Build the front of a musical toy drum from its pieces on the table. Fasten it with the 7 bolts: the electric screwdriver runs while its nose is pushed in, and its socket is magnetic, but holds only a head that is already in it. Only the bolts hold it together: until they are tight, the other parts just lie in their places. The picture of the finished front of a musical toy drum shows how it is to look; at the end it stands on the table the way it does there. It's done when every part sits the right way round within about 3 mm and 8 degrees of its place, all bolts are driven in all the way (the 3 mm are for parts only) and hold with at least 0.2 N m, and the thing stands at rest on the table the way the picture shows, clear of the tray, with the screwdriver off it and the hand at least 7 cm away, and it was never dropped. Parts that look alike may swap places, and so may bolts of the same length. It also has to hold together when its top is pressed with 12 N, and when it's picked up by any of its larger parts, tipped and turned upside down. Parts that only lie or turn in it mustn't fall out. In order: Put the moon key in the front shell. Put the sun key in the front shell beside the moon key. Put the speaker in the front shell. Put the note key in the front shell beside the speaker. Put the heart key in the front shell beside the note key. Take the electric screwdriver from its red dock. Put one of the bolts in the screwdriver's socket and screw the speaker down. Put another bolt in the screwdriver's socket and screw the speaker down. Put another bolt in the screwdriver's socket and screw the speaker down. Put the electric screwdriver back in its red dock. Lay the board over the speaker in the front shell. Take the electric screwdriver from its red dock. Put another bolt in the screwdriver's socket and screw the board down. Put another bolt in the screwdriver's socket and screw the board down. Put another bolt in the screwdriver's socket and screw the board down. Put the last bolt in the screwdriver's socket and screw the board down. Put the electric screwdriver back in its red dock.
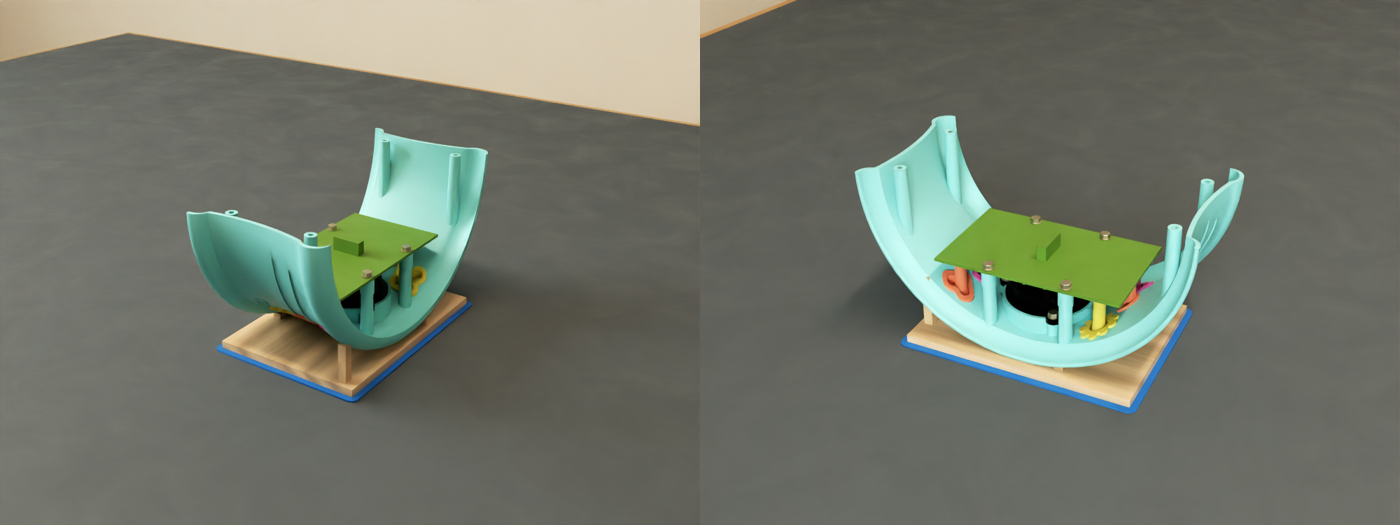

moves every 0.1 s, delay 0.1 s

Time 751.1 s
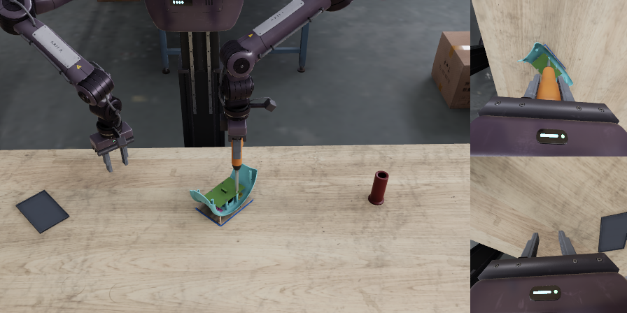C542 R413771540500600501419501442040e358663572 L500746527500600500501500400035e558639555

hold
L500500501
L500500501
L500500501
L501500501
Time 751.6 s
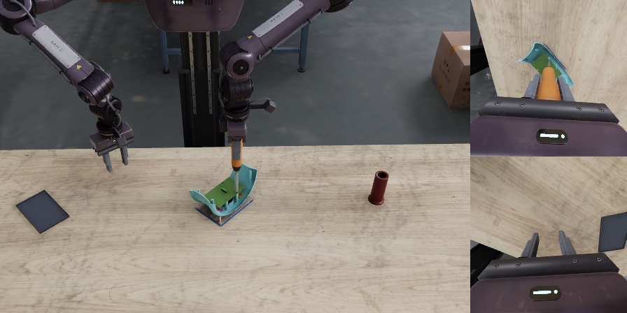C542 R413771540500600501419501442040e358663572 L500747526500600500501500400035e558639555

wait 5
L500500501
hold
hold
hold
hold
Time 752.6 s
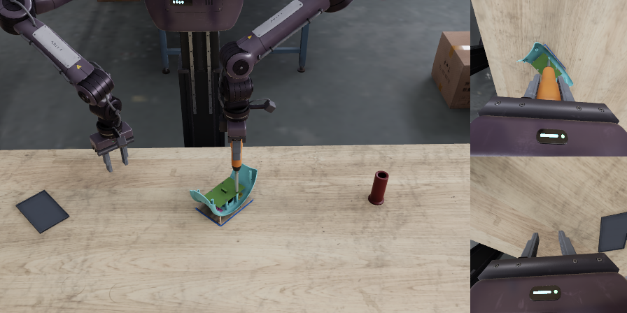C542 R413771540500600501419501441040e358663572 L500747526500600500501500400035e557639554

hold
L501500501
L501500500
hold
L501500499
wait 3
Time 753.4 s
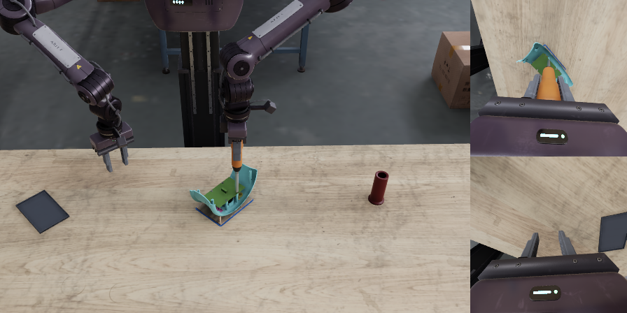C542 R413771540500600501419501442040e358663572 L500747526500600501501501400035e557639554

hold
hold
L501500501
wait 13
L501501501
L501502501
L500504501
L500504501
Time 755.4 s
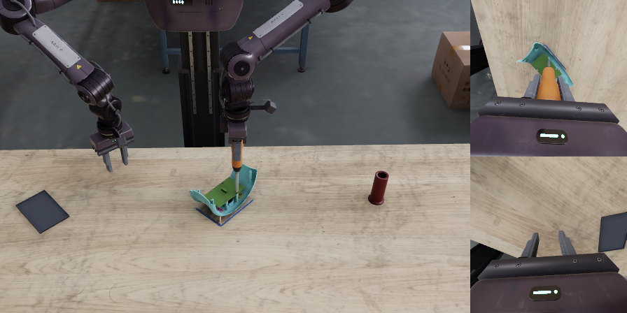C542 R413771540500600501419501442040e358663572 L500748526500600501501501400035e557640554

L501504501
L501504501
hold
hold
hold
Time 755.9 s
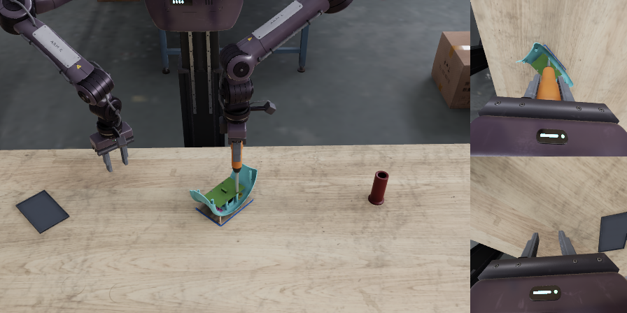C542 R413771540500600501419501442040e358663572 L500748526500600500501500400035e557640554

L501503501
hold
hold
hold
L501503501
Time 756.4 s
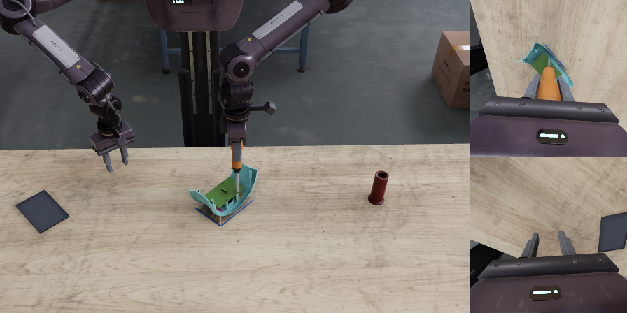C542 R413771540500600501419501442040e358663572 L500748526500600500501500400035e557640554

hold
hold
hold
hold
hold
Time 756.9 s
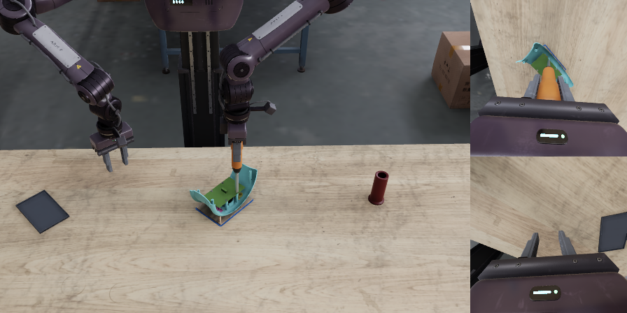C542 R413771540500600501419501441040e358663572 L500748526500600500501500400035e557640554

L502503501
hold
L501503501
hold
hold
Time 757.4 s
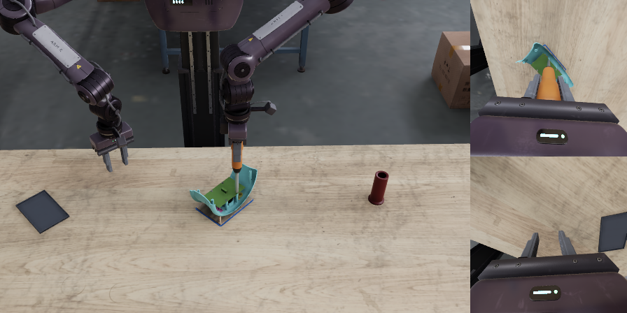C542 R413771540500600501419501442040e358663572 L500749526500600500501500400035e557640554

hold
hold
hold
L501503502
hold
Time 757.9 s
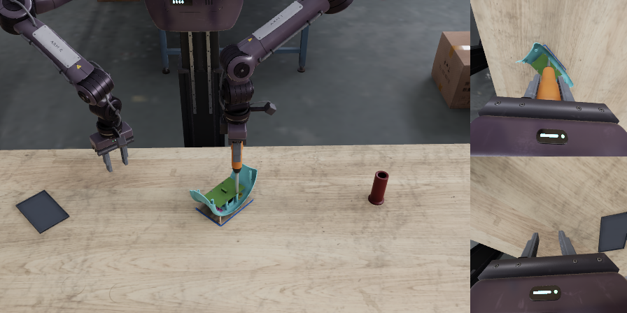C542 R413771540500600501419501442040e358663572 L500749526500600500501500400035e557640554

L501503501
hold
hold
L500503502e496500498
hold
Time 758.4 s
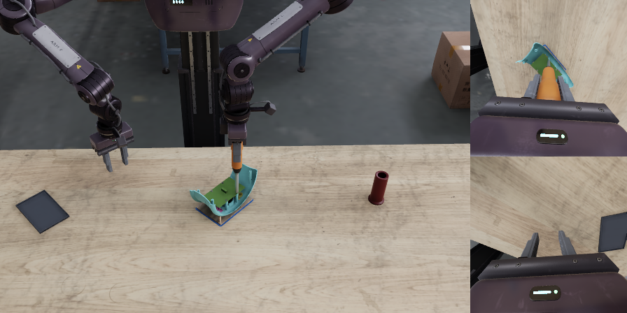C542 R413771540500600501419501442040e358663572 L500749526500600500501500400035e557640554

hold
L501503501
hold
L501503501
hold
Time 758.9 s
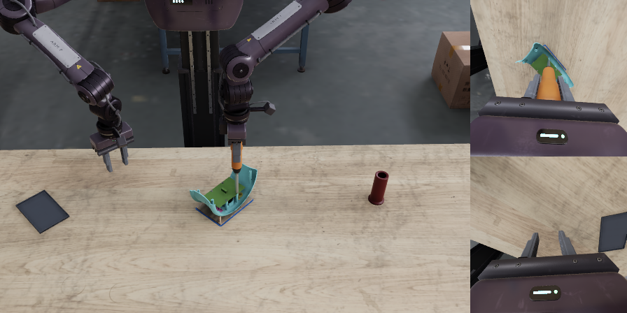C542 R413771540500600501419501441040e358662571 L500749526500600500501500400035e557640554

hold
hold
L501503501
hold
hold
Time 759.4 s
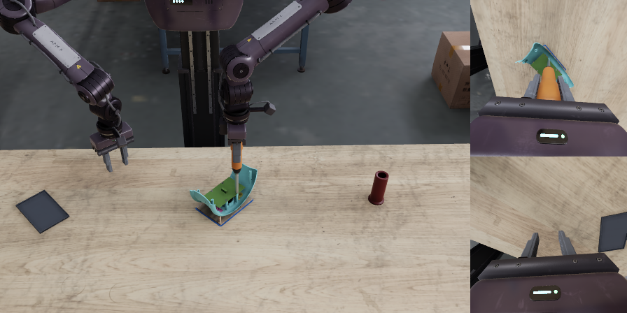C542 R413771540500600501419501441040e358662571 L500749526500600500501500400035e557640554

hold
hold
hold
hold
hold
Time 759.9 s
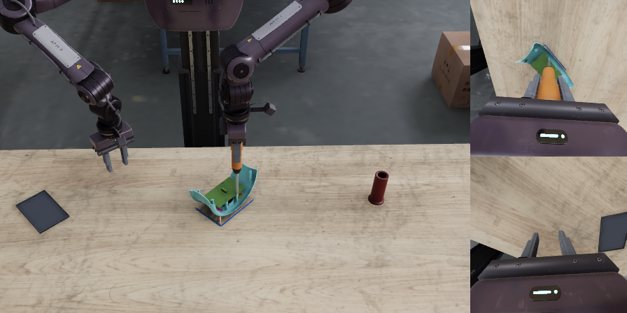C542 R413771540500600501419501442040e358662571 L500749526500600500501500400035e557640554

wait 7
L501493502500497500500
L501483502500493500500
L501484502500494501500
hold
L500497502
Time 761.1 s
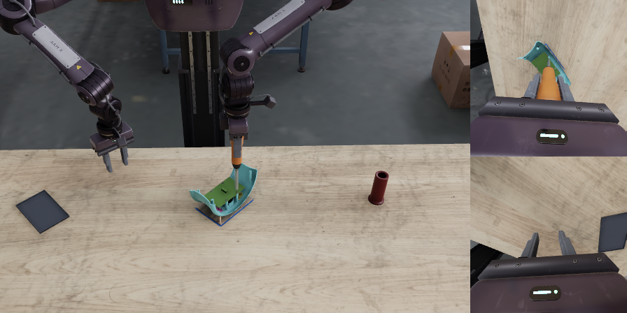C542 R413771540500600501419501442040e358662572 L500744526500600500508500400035e559638555

L500498501
hold
hold
hold
hold
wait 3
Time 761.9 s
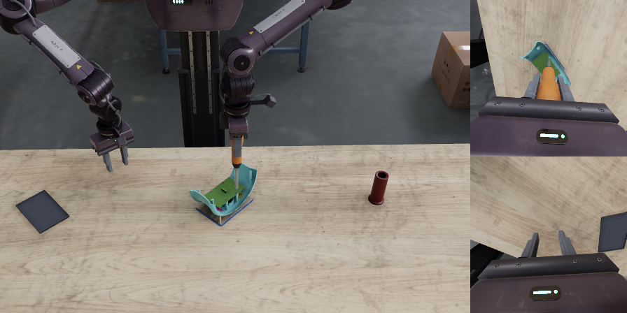C542 R413771540500600501419501442040e358662572 L500744526500600500508500400035e559638555

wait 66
L501497501500501499500
L501492502500503499500
L506488502500505500500
L519486502499504501500
L534487502500503500500e524490517
L546489503500502500500
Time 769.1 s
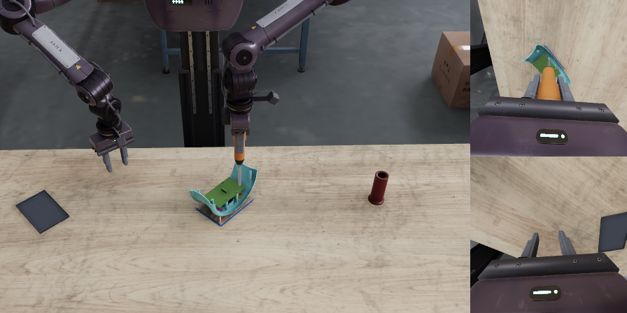C542 R413771540500600501419501442040e358663572 L505740527500600500502500400035e565634560

L552491504
L554495505e536505528
L554497506
L553497507
L552494506
